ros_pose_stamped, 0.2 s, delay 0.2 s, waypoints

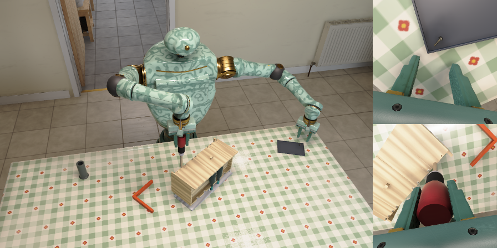R 532 -74 337, 3 0 -100, 1 -100 0, 36. L 317 665 41, 1 -1 -100, -74 -68 0, 44. Base. Camera 1487 -243 1318, -73 14 -67, 18 98 1
right_pose: {position: {x: 0.5317, y: -0.0743, z: 0.3368}, orientation: {x: -1.000, y: -0.005, z: -0.015, w: 0.001}}
right_gripper: {position: 0.0356}
left_pose: {position: {x: 0.3168, y: 0.6649, z: 0.0410}, orientation: {x: 0.916, y: -0.402, z: 0.005, w: 0.003}}
left_gripper: {position: 0.0437}
base: {forward: 0.0000, left: 0.0000, turn_left: 0.000}

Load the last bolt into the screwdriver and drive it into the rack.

right_pose: {position: {x: 0.5337, y: -0.0742, z: 0.3363}, orientation: {x: -1.000, y: -0.005, z: -0.009, w: 0.001}}
right_gripper: {position: 0.0000}
left_pose: {position: {x: 0.3165, y: 0.6648, z: 0.0411}, orientation: {x: 0.916, y: -0.402, z: 0.004, w: 0.005}}
base: {forward: 0.0000, left: 0.0005, turn_left: 0.000}
